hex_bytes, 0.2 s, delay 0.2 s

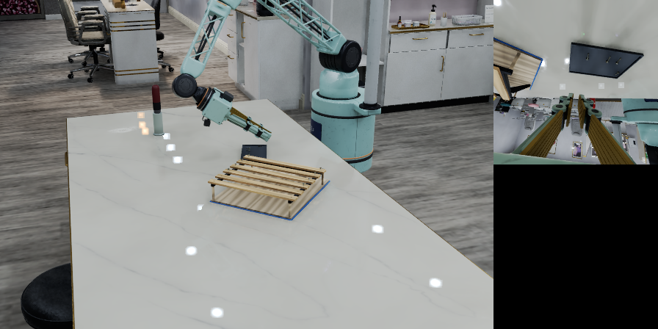R 55 692 2001, 84 54 2, 0 -4 100, 14. Base. Camera 786, 0 38 93, 100 1 0

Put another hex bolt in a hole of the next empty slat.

9229AC7EC7F66A780BEBA800800800
